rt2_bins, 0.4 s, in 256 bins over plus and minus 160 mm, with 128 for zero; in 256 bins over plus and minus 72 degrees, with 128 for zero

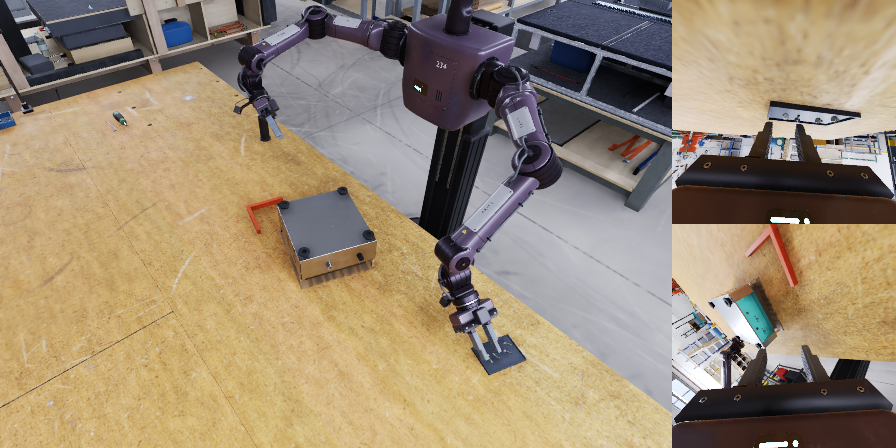R 517 -315 965, -1 75 -66, -50 -57 -65, 48. L 508 616 791, 14 81 -57, -99 17 0, 32. Base. Camera 1136 781 1748, -45 -56 -70, -78 62 0

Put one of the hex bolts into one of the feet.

0 128 128 128 128 128 128 143 127 127 126 127 127 127 183 128 128 128
